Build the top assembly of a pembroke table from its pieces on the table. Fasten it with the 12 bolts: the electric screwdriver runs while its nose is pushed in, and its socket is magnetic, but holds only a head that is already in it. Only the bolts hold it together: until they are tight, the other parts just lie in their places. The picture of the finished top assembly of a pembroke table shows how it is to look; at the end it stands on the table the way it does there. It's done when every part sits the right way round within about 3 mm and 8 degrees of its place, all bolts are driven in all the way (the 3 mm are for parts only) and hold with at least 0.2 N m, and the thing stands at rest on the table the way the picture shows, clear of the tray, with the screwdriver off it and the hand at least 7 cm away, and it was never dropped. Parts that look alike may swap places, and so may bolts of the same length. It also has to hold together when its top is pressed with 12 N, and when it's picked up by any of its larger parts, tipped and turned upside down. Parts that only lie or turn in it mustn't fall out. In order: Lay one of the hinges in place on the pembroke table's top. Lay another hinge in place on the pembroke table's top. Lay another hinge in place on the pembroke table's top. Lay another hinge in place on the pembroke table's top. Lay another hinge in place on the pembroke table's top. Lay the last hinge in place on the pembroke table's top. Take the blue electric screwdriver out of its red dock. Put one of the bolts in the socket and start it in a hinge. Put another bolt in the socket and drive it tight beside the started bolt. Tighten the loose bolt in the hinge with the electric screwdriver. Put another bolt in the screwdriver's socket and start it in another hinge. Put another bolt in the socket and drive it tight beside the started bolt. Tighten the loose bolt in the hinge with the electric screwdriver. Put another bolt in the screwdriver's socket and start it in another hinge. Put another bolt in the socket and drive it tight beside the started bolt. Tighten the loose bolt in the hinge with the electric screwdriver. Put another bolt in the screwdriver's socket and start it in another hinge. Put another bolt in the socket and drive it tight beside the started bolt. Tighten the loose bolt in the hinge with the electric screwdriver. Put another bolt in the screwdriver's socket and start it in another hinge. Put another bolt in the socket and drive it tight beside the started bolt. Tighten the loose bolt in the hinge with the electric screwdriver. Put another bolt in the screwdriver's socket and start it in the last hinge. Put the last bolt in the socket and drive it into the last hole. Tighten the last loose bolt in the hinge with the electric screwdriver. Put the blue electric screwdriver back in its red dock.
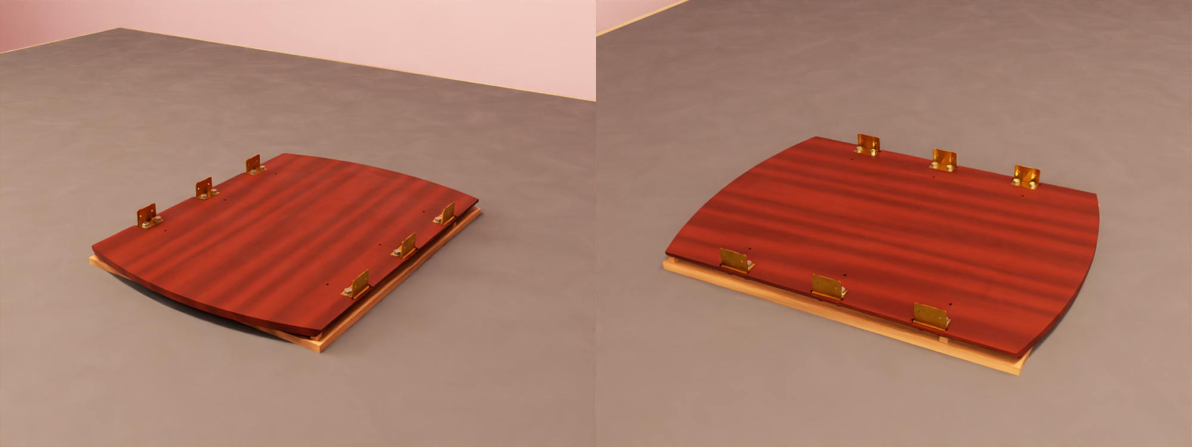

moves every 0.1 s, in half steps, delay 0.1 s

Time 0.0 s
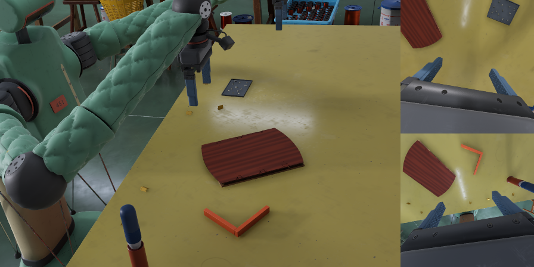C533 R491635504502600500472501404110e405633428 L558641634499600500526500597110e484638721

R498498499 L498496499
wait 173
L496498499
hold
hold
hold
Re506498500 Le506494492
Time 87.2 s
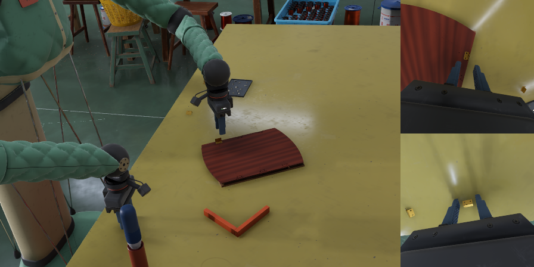C533 R431725489503600500478501402037e362597410 L499712580499600500470500595030e464652702

hold
hold
R499498502
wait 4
R499492502
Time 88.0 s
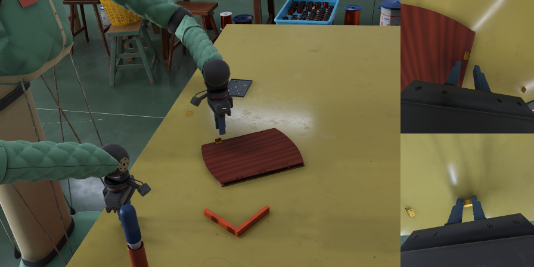C533 R431725489503600500478501402022e362597411 L499712580499600500470500595030e464652702

R499480502e508490500
R499472502
R499472502
R498478501
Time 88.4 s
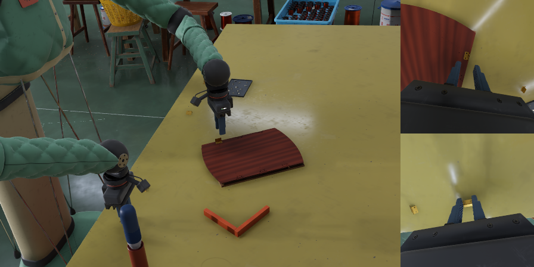C533 R431721489503600500478501402022e361595410 L499712580499600500470500595030e464652702

R498488501
hold
hold
hold
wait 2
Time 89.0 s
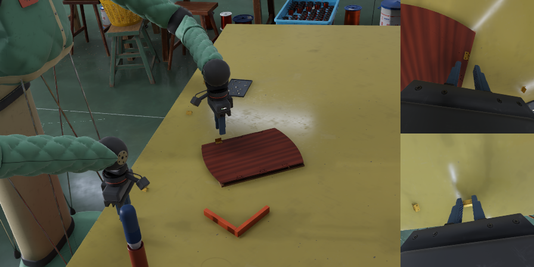C533 R431719489503600500478501402022e361594410 L499712580499600500470500595030e464652702

L498496501500500500493
R501492504502502499500 L501490496494502502500
R506486507504506499500 L501482487486506502486
R521474515508514500500 L501468475474514505500
R535464528514522498500 L504454463462520506497
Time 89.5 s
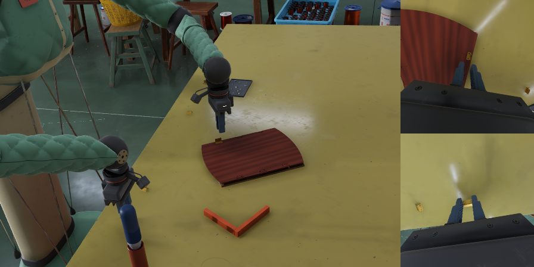C533 R432718489503600502475503403022e360594409 L499710578497600493473506596016e464652703

R552456539524534497500 L507444450450524508500
R567452548531544498500 L507440442444528507500
R577452553535548501500e528502505 L506440438439528504500
R582452556538552502500 L508442438434526502500e480526503
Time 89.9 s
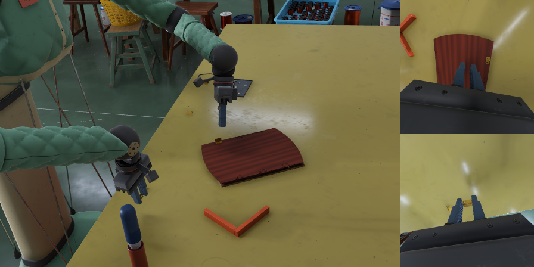C533 R444709498507598519450520416022e361593410 L500698566488591459490540591013e461653706

R582456556541552505500 L506450440435524499500
R585458559544554511500 L506450440434522495500
R585464559545552514500 L502464441441518496500
R587466559544550517500 L502476446451514495500
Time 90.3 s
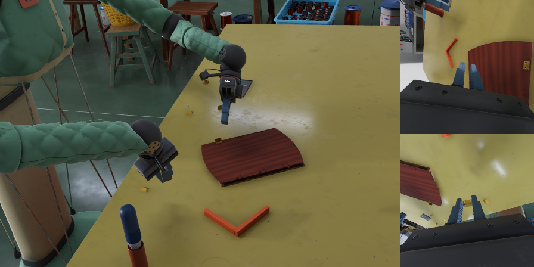C533 R462700509513589544421536450022e367595411 L502688553479564426505576564013e455659707

R589472560547548520500 L497490451465510495500
R590476562550548523500 L493500458479506498500
R587480561549544528500 L492500471489502499500
R590484562550542532500e553570541 L491504482
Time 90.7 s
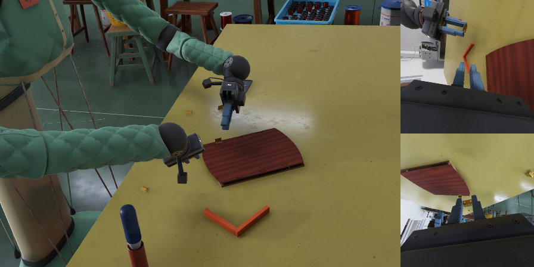C533 R481695522519572567405531494022e375603416 L502686543475547415510588546013e450668699

R582488556547536528500 L494502493
R569492547540528526500
R549496534531520521500 L499496502
R534498524521514515500
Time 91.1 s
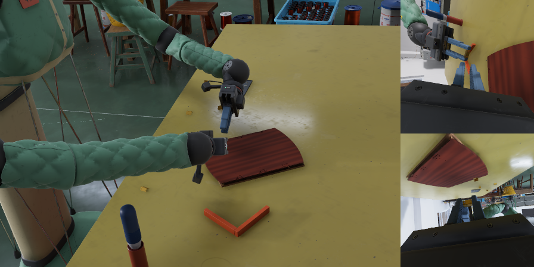C533 R497694532523552582403507523022e384616423 L501687541475546415510589545013e450669697

R514500513510508507500
R504498507
hold
hold
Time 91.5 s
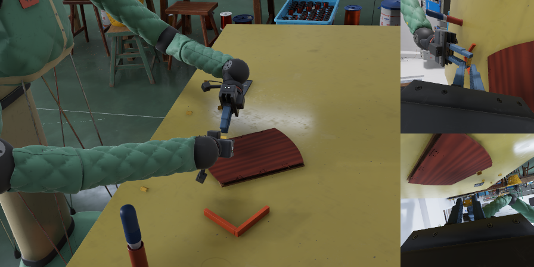C533 R500694534525548584404500528022e386621426 L501687541475546415510589545013e450669697

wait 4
R497496503
hold
hold
hold
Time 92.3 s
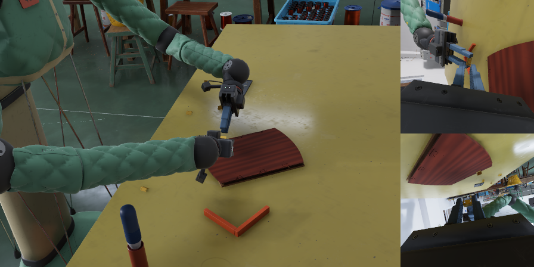C533 R500694535525548584404500528022e386621426 L501687541475546415510589545013e450669697

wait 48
L498498501
L497500497
L495502491502500499500
L494506487506500498500
L493506483506500498500
